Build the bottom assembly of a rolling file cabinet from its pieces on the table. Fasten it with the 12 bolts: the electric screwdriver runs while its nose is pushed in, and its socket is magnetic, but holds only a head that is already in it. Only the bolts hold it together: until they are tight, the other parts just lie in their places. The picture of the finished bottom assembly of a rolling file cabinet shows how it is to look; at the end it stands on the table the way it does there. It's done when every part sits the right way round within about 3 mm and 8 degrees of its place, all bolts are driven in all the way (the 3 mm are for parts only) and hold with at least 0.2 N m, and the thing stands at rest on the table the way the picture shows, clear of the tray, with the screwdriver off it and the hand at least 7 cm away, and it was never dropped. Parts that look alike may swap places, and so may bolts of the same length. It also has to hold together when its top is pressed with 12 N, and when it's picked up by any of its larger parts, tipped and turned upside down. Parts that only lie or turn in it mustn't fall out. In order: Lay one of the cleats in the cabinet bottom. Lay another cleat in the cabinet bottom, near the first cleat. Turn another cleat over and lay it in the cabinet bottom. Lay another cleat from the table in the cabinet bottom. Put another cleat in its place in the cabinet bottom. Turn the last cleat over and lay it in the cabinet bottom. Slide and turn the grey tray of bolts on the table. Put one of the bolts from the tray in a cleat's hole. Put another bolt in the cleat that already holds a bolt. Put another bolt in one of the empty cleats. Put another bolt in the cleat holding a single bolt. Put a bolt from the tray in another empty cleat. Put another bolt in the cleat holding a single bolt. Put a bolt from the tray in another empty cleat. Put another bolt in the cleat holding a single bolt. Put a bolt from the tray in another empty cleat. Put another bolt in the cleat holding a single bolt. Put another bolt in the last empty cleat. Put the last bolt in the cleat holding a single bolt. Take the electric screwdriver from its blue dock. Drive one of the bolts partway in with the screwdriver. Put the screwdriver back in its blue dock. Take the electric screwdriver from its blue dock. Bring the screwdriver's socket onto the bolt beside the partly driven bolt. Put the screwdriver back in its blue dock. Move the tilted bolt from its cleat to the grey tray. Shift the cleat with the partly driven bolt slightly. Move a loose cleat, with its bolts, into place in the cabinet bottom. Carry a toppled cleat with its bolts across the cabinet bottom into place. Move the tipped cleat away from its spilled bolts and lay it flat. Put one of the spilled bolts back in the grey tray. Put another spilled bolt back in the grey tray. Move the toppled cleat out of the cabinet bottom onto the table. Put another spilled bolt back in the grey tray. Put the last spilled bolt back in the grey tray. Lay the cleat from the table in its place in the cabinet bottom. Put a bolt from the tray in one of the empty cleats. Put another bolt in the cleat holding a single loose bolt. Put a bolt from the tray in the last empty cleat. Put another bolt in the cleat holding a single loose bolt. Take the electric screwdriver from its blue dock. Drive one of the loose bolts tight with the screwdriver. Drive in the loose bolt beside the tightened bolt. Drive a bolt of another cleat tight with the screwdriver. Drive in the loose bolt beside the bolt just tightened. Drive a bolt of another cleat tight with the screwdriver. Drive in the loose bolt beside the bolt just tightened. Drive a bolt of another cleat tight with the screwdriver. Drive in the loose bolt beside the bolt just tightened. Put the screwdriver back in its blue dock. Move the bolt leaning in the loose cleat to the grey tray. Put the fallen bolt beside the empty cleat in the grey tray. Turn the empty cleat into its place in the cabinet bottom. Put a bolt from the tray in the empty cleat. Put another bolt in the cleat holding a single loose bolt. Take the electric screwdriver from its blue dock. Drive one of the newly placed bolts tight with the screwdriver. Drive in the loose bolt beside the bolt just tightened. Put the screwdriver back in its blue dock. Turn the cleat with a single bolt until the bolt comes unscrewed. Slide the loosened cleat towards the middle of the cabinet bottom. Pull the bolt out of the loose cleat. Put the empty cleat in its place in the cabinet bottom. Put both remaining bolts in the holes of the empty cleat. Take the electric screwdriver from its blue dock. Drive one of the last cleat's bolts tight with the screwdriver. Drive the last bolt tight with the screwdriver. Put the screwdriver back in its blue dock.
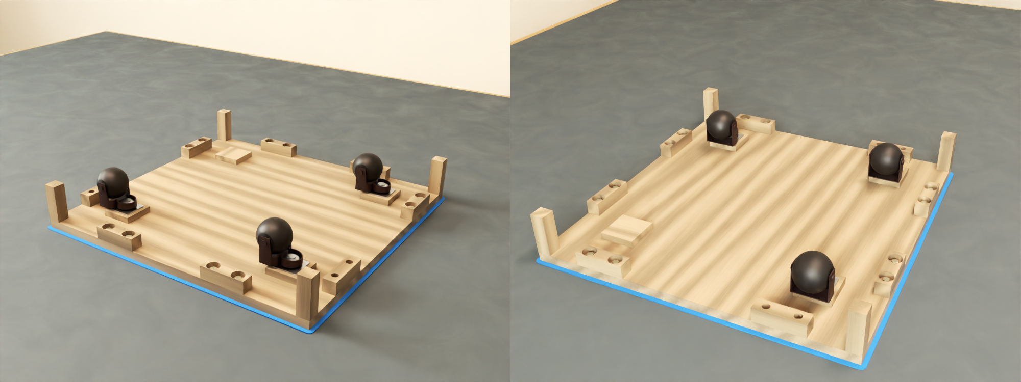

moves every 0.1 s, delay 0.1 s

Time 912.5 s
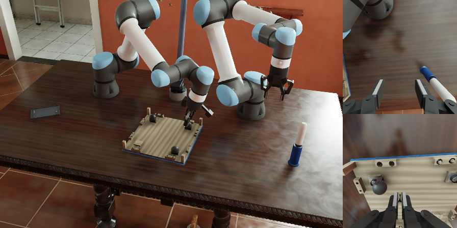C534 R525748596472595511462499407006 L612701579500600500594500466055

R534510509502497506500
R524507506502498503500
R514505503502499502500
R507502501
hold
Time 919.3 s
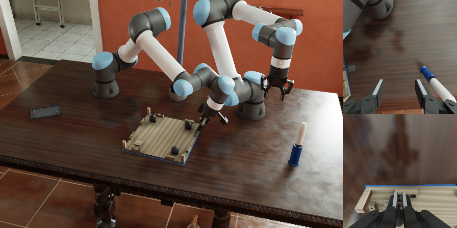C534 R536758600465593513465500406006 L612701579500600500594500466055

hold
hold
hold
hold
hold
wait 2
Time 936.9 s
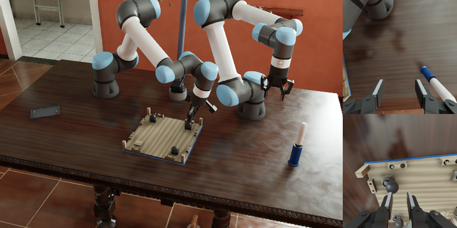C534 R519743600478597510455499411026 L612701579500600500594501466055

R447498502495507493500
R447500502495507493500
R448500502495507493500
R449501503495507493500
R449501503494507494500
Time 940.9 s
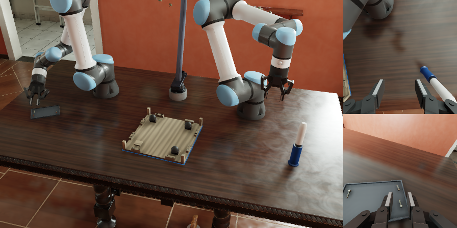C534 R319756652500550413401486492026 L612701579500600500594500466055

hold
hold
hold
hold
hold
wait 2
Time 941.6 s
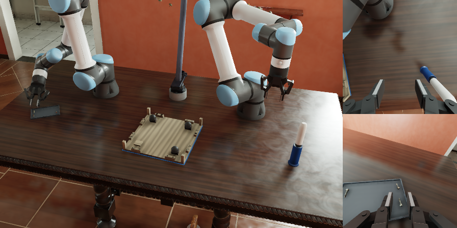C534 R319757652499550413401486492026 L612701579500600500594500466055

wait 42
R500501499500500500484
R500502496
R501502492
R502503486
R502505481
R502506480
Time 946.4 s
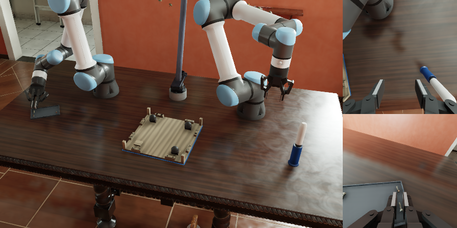C534 R319758648500550414401486492010 L612701579500600500594500466055

R502506483
R502507489
R501507495
R500505499
R500504500
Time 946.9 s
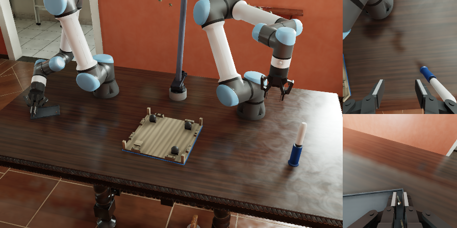C534 R320761641500550414401486492010 L612701579500600500594500466055

hold
R501500500
R502500500
R504500501
R505500501
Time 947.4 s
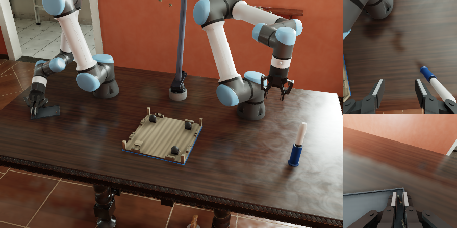C534 R321762641499550413401486492010 L612701579500600500594500466055

R504500501500500499500
R502501500500500495500
R500501500501500492500
R499501500501500490500
R499501500501500492500
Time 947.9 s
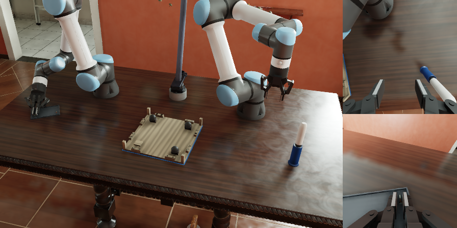C534 R322762642503550414400494493010 L612701579500600500594500466055

R500501500500500495500
R500500500
R500500500500500500500
hold
hold
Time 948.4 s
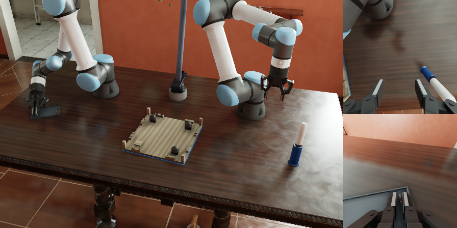C534 R322763642506550414400500493010 L612701579500600500594500466055

R500500500500500500490
hold
hold
hold
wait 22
R500498500
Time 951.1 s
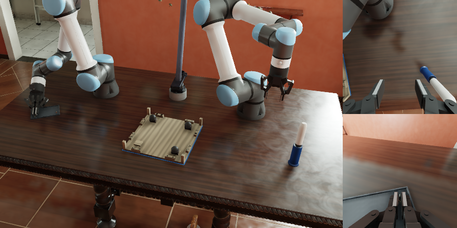C534 R322763642506550414400500493006 L612701579500600500594500466055

R500496499
R503491498501499500500
R509486497502498500500
R518482496504497501500
R528479495506495501500
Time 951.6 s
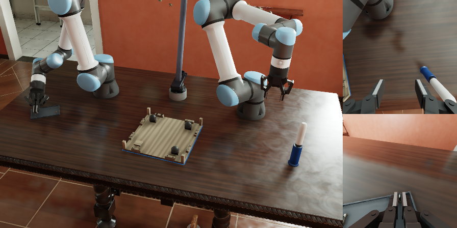C534 R326757640508553416400500491006 L612701579500600500594500466055

R536477493508493501500
R542475491509492501500
R546478489510491501500
R549481489510491501500
R551486489510491501500
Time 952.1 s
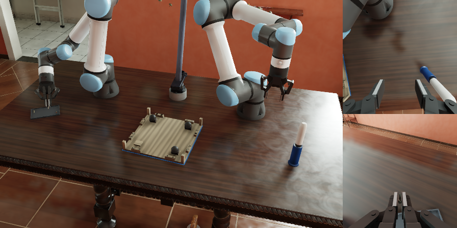C534 R349745635516567427402499478006 L612701579500600500594500466055

R552490489510491502500
R554494489510491502500
R555498489509491502500
R554500490509491502500
R554501489509491503500
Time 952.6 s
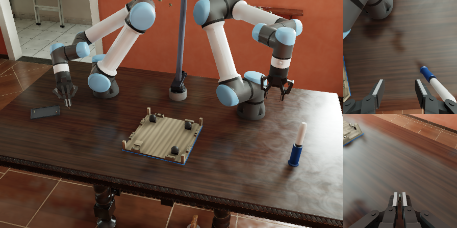C534 R374742630522578442406500465006 L612701579500600501594500466055

R554501489509491504500
R553501490509492504500
R552501490509492504500
R551500488508492504500
R552500488507492505500
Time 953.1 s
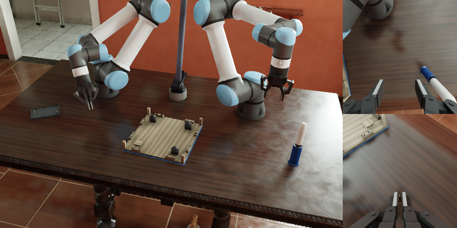C534 R403743624523589460413501450006 L612701579500600501594500466055

R553500488507492505500
R553500488507492505500
R553501489508492506500
R552501489507492506500
R551500488507492505500
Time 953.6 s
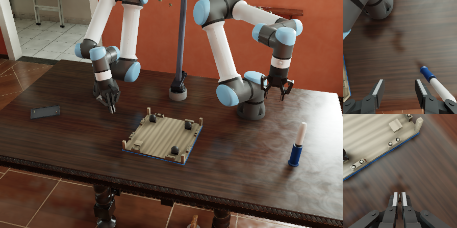C534 R434743617517596478422499437006 L612701579500600501594500466055

R552500488507491505500
R553501489507491506500
R553501489507492506500
R552500487507492506500
R551499487507492506500
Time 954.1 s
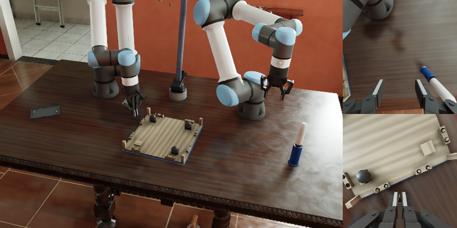C534 R463743610506600494433499426006 L612701579500600500594500466055

R551499487506492506500
R551500488506492506500
R551500489506492507500
R551500488506492507500
R551500488506492507500
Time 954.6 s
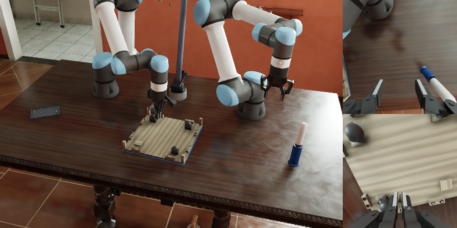C534 R491743603492600505444500417006 L612701579500600500594500466055

R551503489505492508500
R550506490505492508500
R550509490505492508500
R550512489504492508500
R547513490504492508500
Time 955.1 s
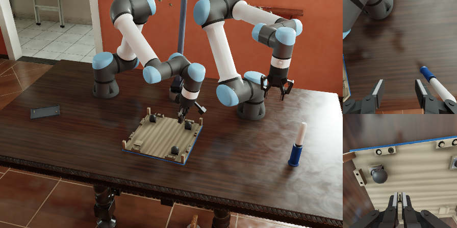C534 R518746597475596512458500409006 L612701579500600500594500466055

R542513491503493507500
R533510492502495505500
R522507494501497504500
R512503497501498502500
hold
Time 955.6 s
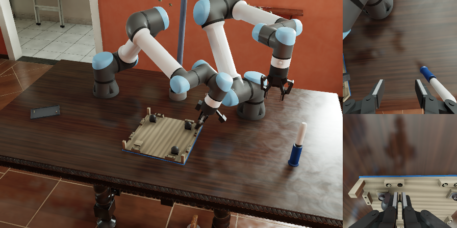C534 R534751594465593513466500406006 L612701579500600500594500466055

hold
hold
R500500499
hold
R500500500
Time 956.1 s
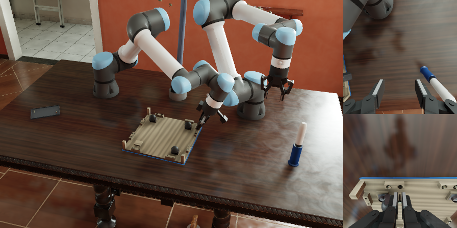C534 R534751594465593513466500406006 L612701579500600500594500466055

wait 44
R500501500
R500504500
R500505500
R500506500
R499505500
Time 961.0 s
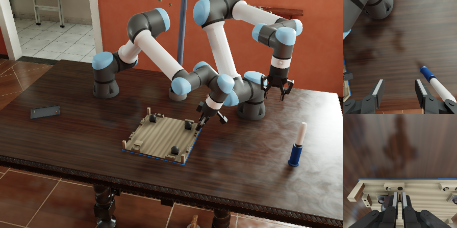C534 R534753594465593513466500406006 L612701579500600500594500466055

R499506500
R499505500
R499506501
R500506501
R500506500
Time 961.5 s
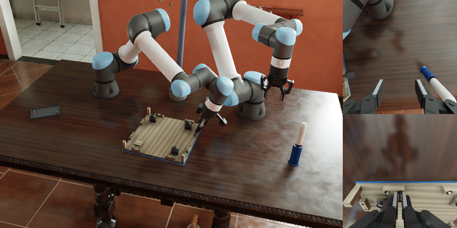C534 R534756594465593513466500406006 L612701579500600500594500466055

R500506499
R500506499
R500504500
R500503499
hold
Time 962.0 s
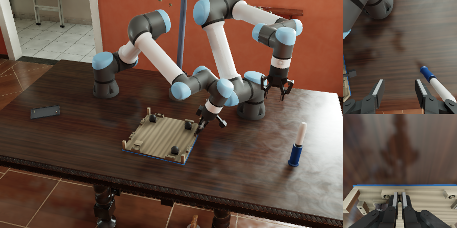C534 R534758594464593513466500406006 L612701579500600500594500466055

R500501500
hold
hold
hold
hold
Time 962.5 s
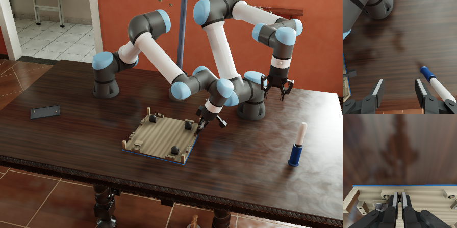C534 R534758593465593513466500406006 L612701579500600500594500466055

hold
hold
hold
R500502500
R501503501
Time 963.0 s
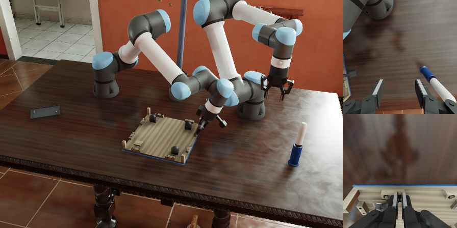C534 R534758593465593513466500406006 L612701579500600500594500466055

R502504502
hold
R499501501
R499500500
hold
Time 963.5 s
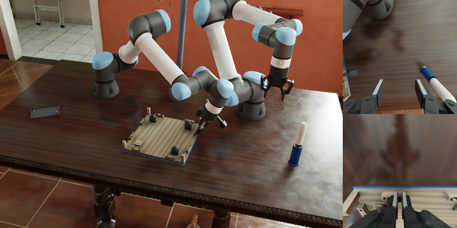C534 R534759594465593513466500406006 L612701579500600500594500466055

hold
hold
hold
hold
hold
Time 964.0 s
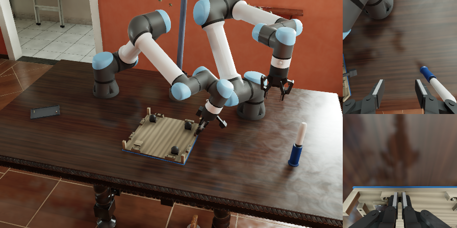C534 R534759594465593513466500406006 L612701579500600500594500466055

hold
R500500500500500500514
R499500500500500500505
hold
R500501500
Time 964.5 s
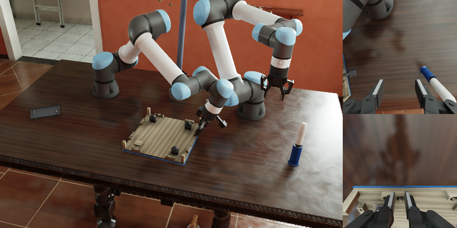C534 R534759594465593513466500406011 L612701579500600500594500466055

hold
hold
hold
hold
hold
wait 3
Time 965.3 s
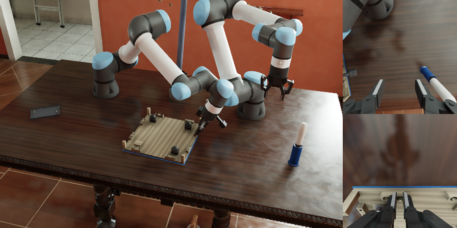C534 R534759594465593513466500406011 L612701579500600500594500466055

hold
hold
hold
hold
hold
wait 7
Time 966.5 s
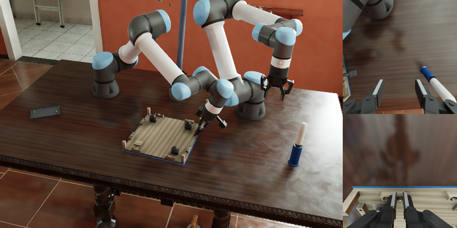C534 R534759594465593513466500406011 L612701579500600500594500466055

hold
hold
hold
hold
hold
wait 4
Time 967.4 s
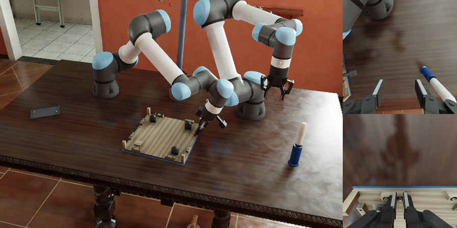C534 R534759594465593513466500406011 L612701579500600500594500466055

hold
hold
hold
hold
hold
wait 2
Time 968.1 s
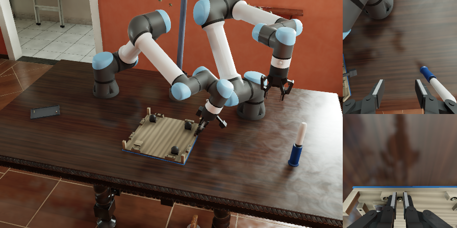C534 R534759594465593513466500406011 L612701579500600500594500466055

hold
hold
hold
hold
hold
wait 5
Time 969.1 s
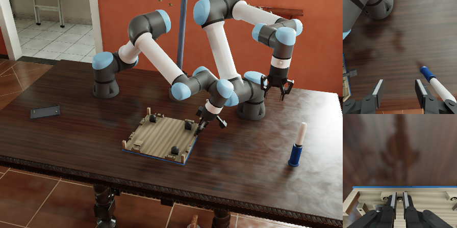C534 R534759594465593513466500406011 L612701579500600500594500466055

hold
hold
hold
hold
hold
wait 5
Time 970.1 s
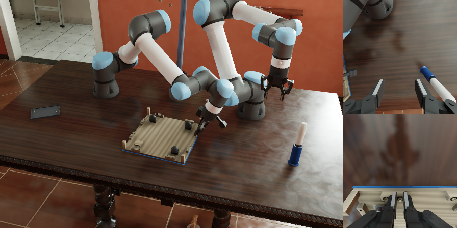C534 R534759594465593513466500406011 L612701579500600500594500466055

R500499500
R500497500
R500492500499500499500
R499485501499500497500
R499480502498500494500
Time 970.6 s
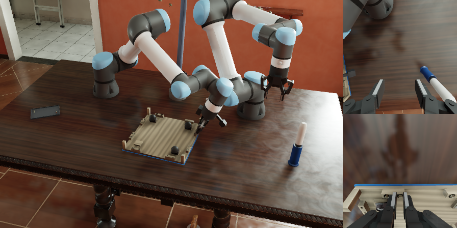C534 R534755594467593512466500406011 L612701579500600500594500466055

R498477503497499491500
R498481505496499488540
R498491506495499486540
R498503507495499485540
R498513506496499486511
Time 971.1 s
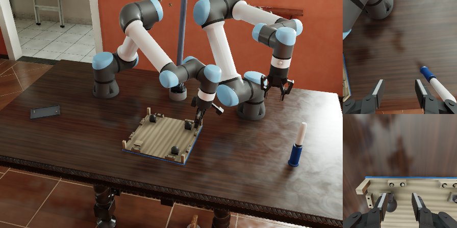C534 R533749597488599504468500405052 L612701579500600500594500466055

R498517504497499489500
R499515503497499493500
R500509502498500496500
R500504501
R500501500500500499500
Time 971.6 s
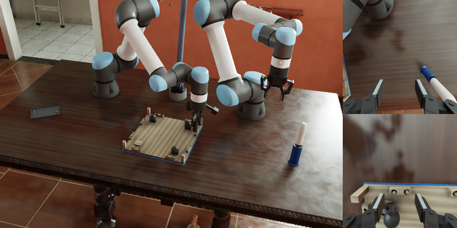C534 R532755598500600500468500405055 L612701579500600500594500466055

R500500500
hold
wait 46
R500501500
R500504499
R500508499
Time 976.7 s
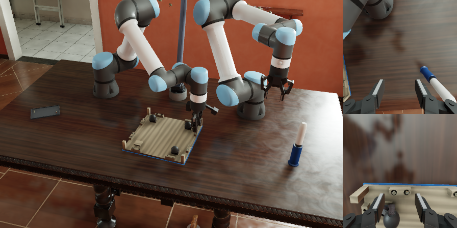C534 R532755598500600500469500405055 L612701579500600500594500466055

R500512500
R500512500
R500511500
R499508500
R499506501500499500500
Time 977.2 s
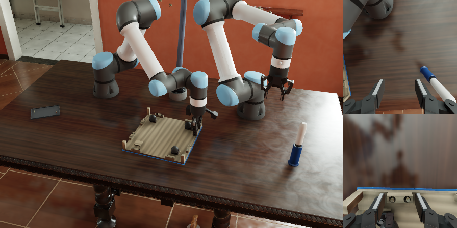C534 R532761598500600500469500405055 L612701579500600500594500466055

R500503500
hold
hold
R500500500500500500484
hold
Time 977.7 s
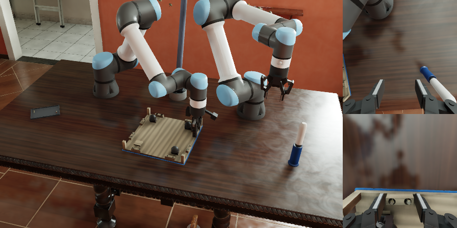C534 R532762598500600500469500405055 L612701579500600500594500466055

hold
hold
hold
hold
R500500500500500500490
hold
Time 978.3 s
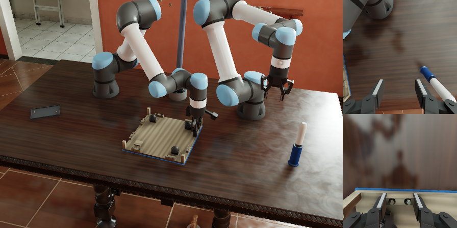C534 R532762598500600500469500405046 L612701579500600500594500466055

hold
hold
hold
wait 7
R500500500500501500500
R500500499
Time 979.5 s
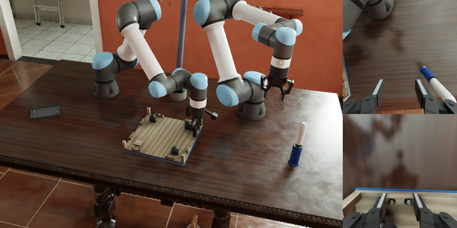C534 R532762598500600500469500405045 L612701579500600500594500466055

R500500499500502500500
R499499499500503500500
hold
R500500499
hold
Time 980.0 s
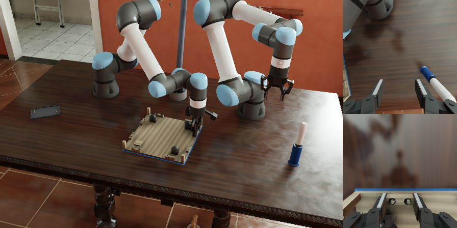C534 R532762598500600500466500406045 L612701579500600500594500466055

hold
hold
hold
hold
hold
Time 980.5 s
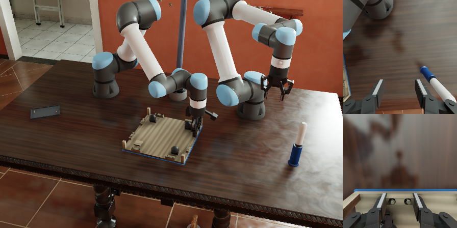C534 R532762598500600500466500406045 L612701579500600500594500466055

R500500500500500500514
R500500500500500500509
hold
hold
hold
